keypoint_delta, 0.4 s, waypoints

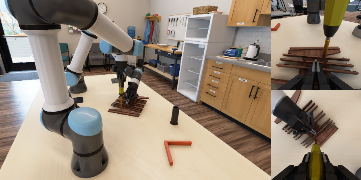R -82 327 929, 0 100 -1, 43 -1 -90, 29. L -39 477 971, -26 54 -80, -95 0 30, 2. Camera 521, 1 37 93, 100 -3 0

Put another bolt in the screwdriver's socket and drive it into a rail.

R500473500504501492496501510 L500501500504502499496502501
